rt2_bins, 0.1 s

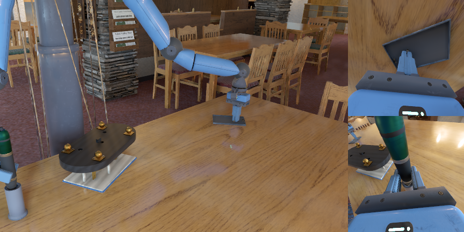R 517 -332 132, 47 79 -39, 86 -51 0, 30. L 378 632 15, 1 0 -100, -95 -32 -1, 2. Base. Camera 1291 -403 573, -74 55 -38, 58 81 3

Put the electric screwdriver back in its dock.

0 128 128 126 128 128 128 255 128 128 128 128 128 128 255 128 128 128
